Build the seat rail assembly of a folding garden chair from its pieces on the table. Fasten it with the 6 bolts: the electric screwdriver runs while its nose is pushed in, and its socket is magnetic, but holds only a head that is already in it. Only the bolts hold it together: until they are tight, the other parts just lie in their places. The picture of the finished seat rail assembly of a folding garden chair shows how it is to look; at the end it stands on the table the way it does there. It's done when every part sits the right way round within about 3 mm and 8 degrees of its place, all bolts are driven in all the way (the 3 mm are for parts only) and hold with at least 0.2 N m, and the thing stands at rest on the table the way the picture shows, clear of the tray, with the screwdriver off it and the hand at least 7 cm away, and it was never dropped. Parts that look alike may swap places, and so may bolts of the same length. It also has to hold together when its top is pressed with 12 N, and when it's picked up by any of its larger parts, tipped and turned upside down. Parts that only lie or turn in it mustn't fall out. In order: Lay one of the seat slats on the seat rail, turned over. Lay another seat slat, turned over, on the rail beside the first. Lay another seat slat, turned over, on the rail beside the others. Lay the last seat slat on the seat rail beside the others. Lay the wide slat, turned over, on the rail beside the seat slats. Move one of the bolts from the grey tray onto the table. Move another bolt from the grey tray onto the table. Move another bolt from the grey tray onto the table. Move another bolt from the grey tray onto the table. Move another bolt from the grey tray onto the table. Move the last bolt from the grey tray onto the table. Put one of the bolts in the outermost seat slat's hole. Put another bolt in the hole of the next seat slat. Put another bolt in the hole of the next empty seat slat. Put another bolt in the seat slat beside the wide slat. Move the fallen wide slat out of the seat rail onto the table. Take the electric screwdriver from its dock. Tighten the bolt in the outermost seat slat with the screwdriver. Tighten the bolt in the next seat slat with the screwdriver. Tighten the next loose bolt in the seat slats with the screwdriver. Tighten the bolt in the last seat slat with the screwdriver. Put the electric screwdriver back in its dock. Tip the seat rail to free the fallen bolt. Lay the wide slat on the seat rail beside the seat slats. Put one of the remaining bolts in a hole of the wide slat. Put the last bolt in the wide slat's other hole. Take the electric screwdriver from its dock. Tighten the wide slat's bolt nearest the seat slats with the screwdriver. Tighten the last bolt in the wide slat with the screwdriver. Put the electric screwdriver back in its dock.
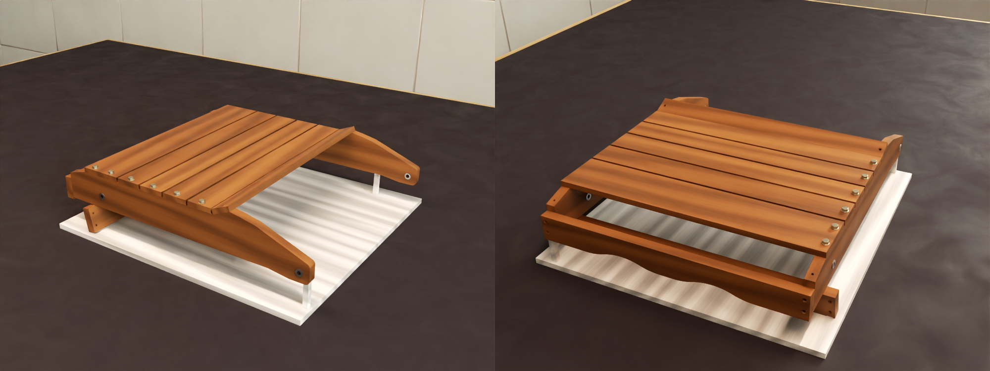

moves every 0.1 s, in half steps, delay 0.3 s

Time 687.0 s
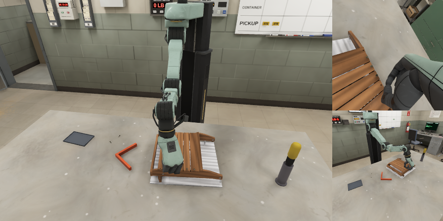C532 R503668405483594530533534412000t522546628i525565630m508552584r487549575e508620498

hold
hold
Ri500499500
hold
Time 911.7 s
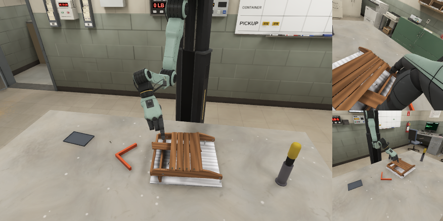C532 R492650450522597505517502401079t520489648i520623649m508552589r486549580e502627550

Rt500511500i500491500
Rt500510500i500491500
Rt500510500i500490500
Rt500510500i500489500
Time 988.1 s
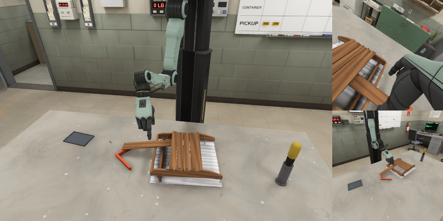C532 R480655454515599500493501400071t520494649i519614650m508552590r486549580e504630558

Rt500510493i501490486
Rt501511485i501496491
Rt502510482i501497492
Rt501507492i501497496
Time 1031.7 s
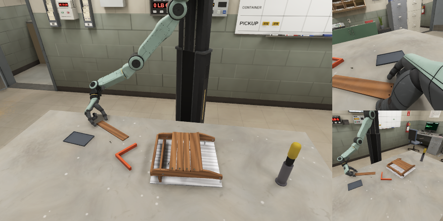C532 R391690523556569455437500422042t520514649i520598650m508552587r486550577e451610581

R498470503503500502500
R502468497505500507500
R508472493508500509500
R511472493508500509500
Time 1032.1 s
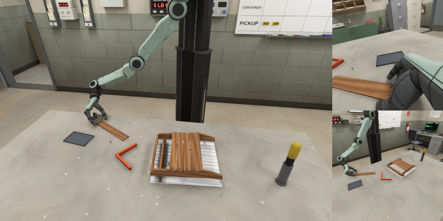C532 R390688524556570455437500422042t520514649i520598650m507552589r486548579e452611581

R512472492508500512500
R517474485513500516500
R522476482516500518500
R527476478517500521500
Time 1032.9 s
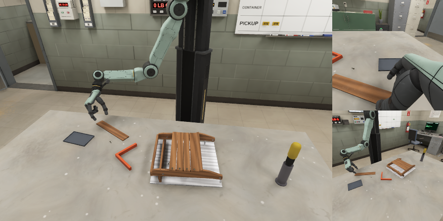C532 R394676520541585467436501423042t520514649i520598650m507552589r486548580e475625579

R504498498
hold
hold
hold
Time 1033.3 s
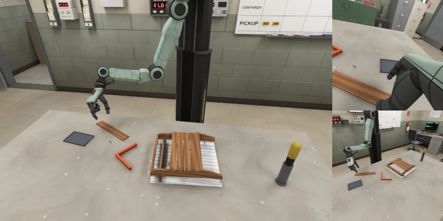C532 R399672517528593478437501423042t520514649i520598650m507552589r486548580e482628577

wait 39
R504498495t500503500i500497500
R514498486500498500500t500506500i500494500
R531498474502494501500t500509500i500491500
R552498457500490503500t500511500i500490500
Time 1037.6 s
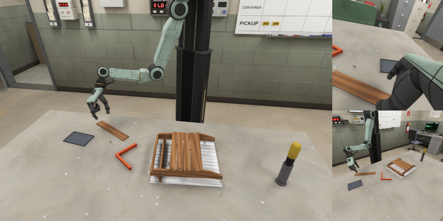C532 R399672517529593478437501423042t520514649i520598650m507552589r486548580e482628577

R568498444500486503500t499511500i500489500
R573498438500486500500t500509500i500495500
R574498436500486500500t500503500i500495500
R574498436499486502500
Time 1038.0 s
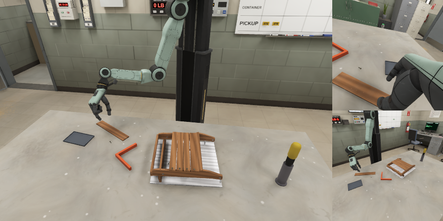C532 R405672511528594480440501420029t520523649i520589650m507552589r486548580e486629576

R574496436499486502500t501508498i502489498m500500499r500500498
R574494436500486500500t502517495i503482495m501500496r500500496
R574494439500486500500t499500500i500501500m500500501r500500501
R573496441500484500500t499493502
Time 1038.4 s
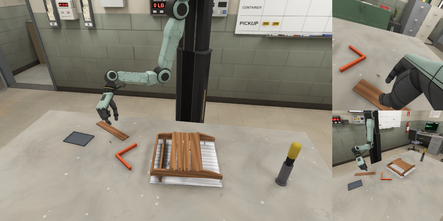C532 R422671497529594484449501414018t519530649i520582650m507552589r486548580e493631574

R573496438499484502500
R573496438499486502500i499504501
R574498439500486500500
R573496438500486500500
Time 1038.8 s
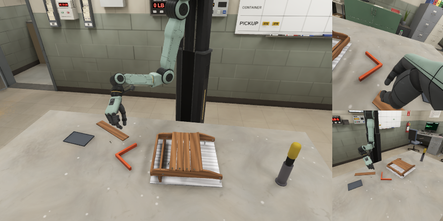C532 R438670483530595488459501409011t520535648i521577649m508552589r486548579e498632572

R573496438500486503500
R574496436499486502500
R574496436499486502500
R572496435499486502500
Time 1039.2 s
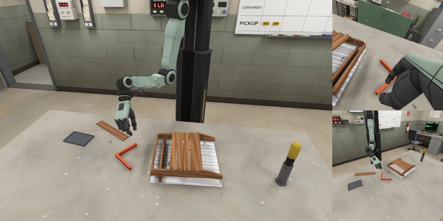C532 R455669470530595492470501405016t519531649i521581650m508552590r486548580e500631568

R574496436500486500500
R573496438500486500500
R570496441499486502500
R561496446499488502500
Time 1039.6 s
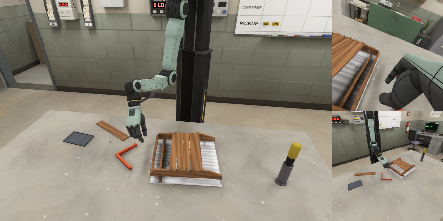C532 R471669455528596496481501402016t519531649i520581650m508552590r486548580e502630561

R548496459500492500500
R531498474500494500500
R517498485
R508498493
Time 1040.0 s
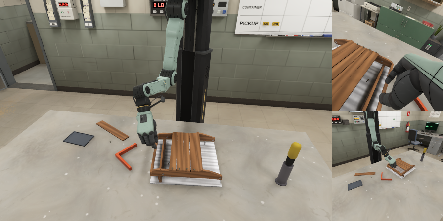C532 R486668442527596499491502400016t519531649i520581650m508552590r486548580e503627552

hold
hold
hold
hold
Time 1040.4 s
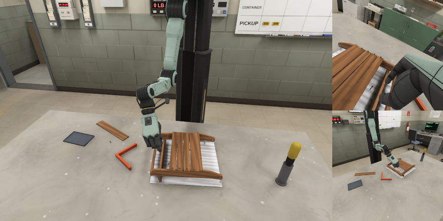C532 R491668438527596500494502400016t519531649i520581650m508552590r486548580e504626549

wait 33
R504508498501500493500
R511518496502500484500
R516526493503500477500
R520532491504500473500
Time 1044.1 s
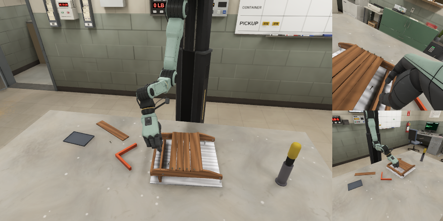C532 R491668438528596500494502400016t519531649i520581650m508552590r486548580e504626549

R519534492503502480500
R518532497
R517528498
R516526500
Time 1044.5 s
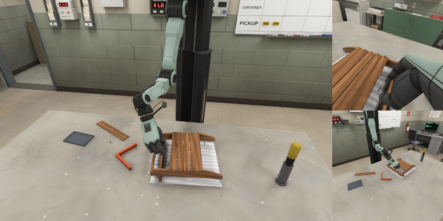C532 R496674437545589503494506400016t519531649i520581650m508552590r486548580e501625546

R516522500
R513520500
R510518500
R508516499
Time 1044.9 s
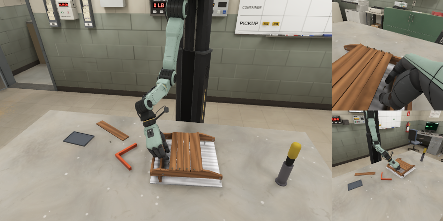C532 R500681436546589503494506400016t519531649i520581650m508552590r486548580e502625546

R508514499
R508510499
R508510499
R506510499
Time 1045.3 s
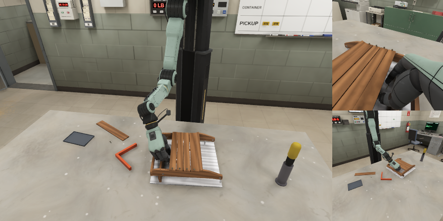C532 R502684436546589503494506400016t519531649i520581650m508552590r486548580e503625546

R503508500
R502506501
R502504501
hold
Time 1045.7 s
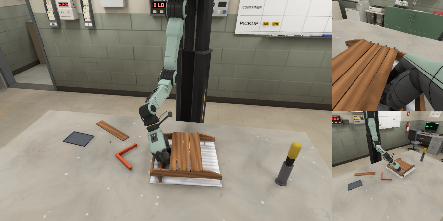C532 R503687436546589503494506400016t519531649i520581650m508552590r486548580e504625546

hold
hold
hold
hold
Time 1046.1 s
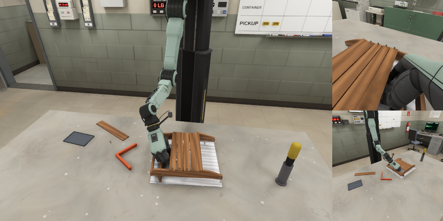C532 R503687436545589502493506400016t519531649i520581650m508552590r486548580e504625546

hold
hold
hold
hold
hold
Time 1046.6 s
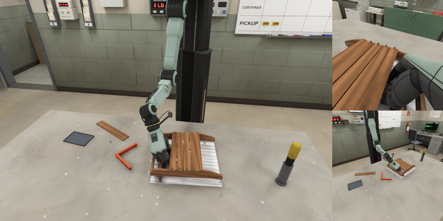C532 R503687436545589502493506400016t519531649i520581650m508552590r486548580e504625546

hold
hold
hold
hold
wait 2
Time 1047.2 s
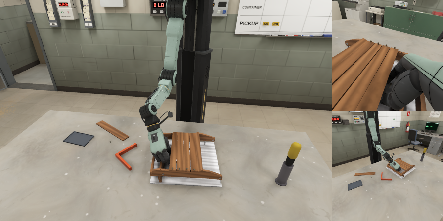C532 R503687436545589502493506400016t519531649i520581650m508552590r486548580e504625546

hold
hold
hold
hold
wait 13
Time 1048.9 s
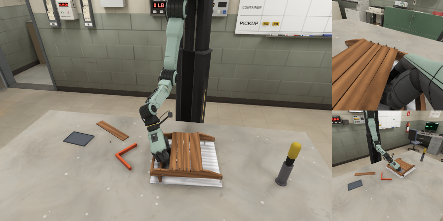C532 R503687436545589502493506400016t519531649i520581650m508552590r486548580e504625546

hold
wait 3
R501504498502498501500
R500506497502498504500
R498506499502498507500
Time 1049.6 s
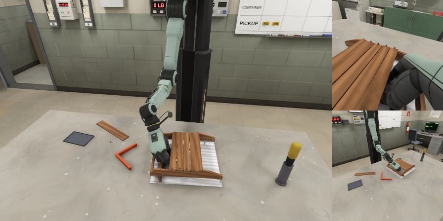C532 R503687436545589502493506400016t519531649i520581650m508552590r486548580e504625546

R496504499503500510500
R494504501501500511500
R493504502502498514500
R493504502503498515500
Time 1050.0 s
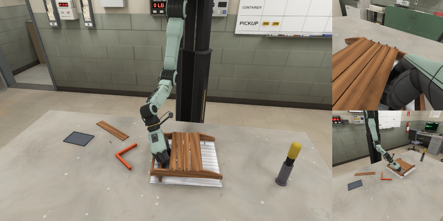C532 R503687436542591504494506400016t519531649i521581650m508552590r486548580e504625545

R496504502502500517500
R496504502502500517500
R496504502503498515500
R495504503502498517500
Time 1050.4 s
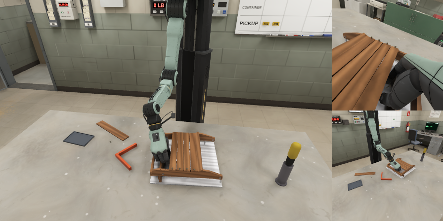C532 R501687436532595505494507400016t519531649i521580650m508552590r486548580e505625546

R495502506502500517500
R495502506502500517500i499500500
R497504507502500517500
R496500505
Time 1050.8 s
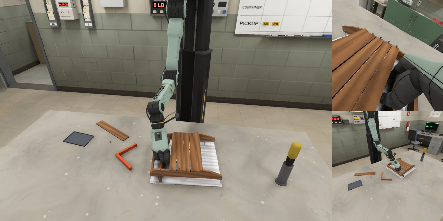C532 R500687436521598505494507400016t519531649i521581650m508552590r486548580e507626547

R498494503502500501500
R496486499499500492500
R494476498498500483500
R493470499499500479500
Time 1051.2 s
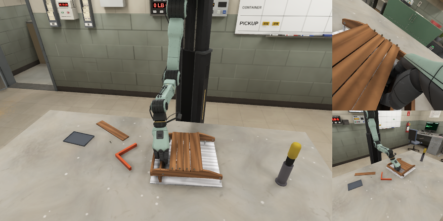C532 R499687438511599506494507400016t519531649i520581650m508552590r486548580e509627548

R490464503499502476500
R488462506499502482500
R489460507499500492500
R493462509
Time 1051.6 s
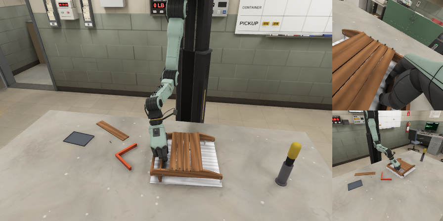C532 R498682437524597505494507400016t519531649i520581650m508552590r486548580e507626548

R497468510500500503500
R498480506502500504500
hold
hold
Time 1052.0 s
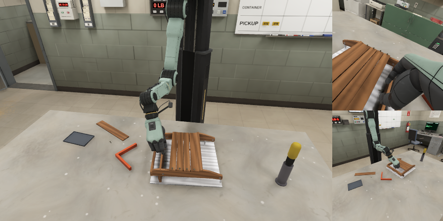C532 R496674439530595504494506400016t519531649i520581650m508552590r486548580e505626548

hold
R499500502
hold
hold
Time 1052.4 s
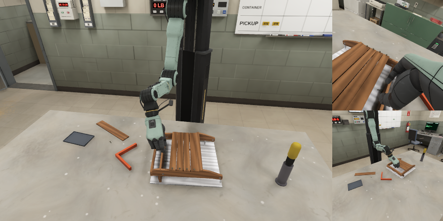C532 R496671440528596505494507400016t519531649i520581650m508552590r486548580e505626549

hold
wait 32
R500496500
R500486500
R500476500
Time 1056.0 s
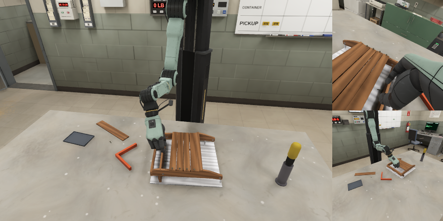C532 R496671440528596505494507400016t519531649i520581650m508552590r486548580e505626549

R500474500
R502480501
R500490500
hold
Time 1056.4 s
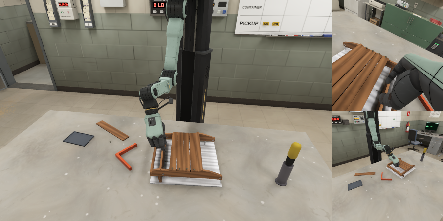C532 R496668440528596505494507400016t519531649i520581650m508552590r486548580e505626548

R500500500
hold
hold
Rt500499500i500502500
Rt500491502i499512502
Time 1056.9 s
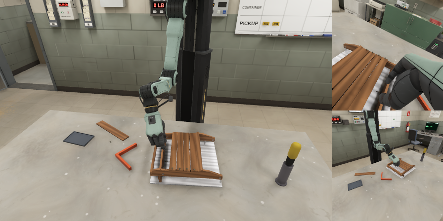C532 R496666440528596505494507400016t519531649i520581650m508552590r486548580e505626548

Rt500476502i499527502
Rt500464500i500535499
Rt501469497i501530496
Rt500479496
Ri500507498
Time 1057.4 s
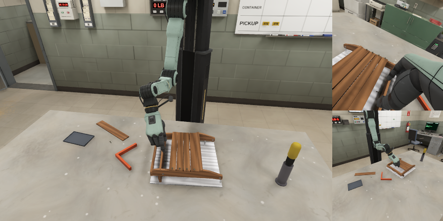C532 R496666440528596505494507400043t519515651i519602653m508552590r486548580e505626548

hold
hold
Rt500507501i500493501
Rt500511502i500489502
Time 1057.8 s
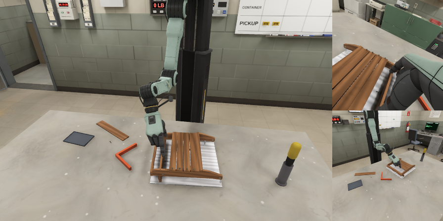C532 R496666440528596505494507400083t519487647i520625648m508552590r486548580e505626548

Rt500512501i500488501
Rt500511500i500490500
Rt500510500i500490500
Rt500510500i500490499
Rt500509496i500490493
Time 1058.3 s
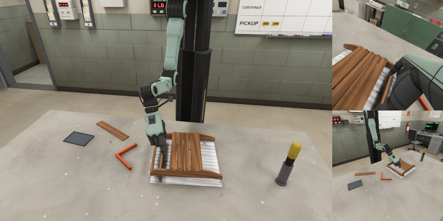C532 R496666440528596505494507400067t519498649i520614650m508552590r486548580e505626548

Rt501510489i501490487
Rt502510484i502491484
Ri502491488
Rt501506490i501491494
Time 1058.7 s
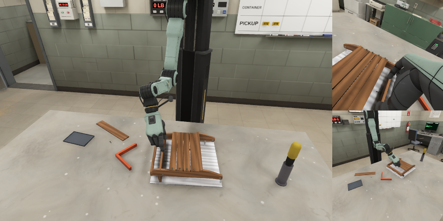C532 R496666440528596505494507400043t520513647i520597645m508552590r486548580e505626548

Rt501507495i501491498
Rt500509497i501490500
Rt500509499i501490500
Ri500495500
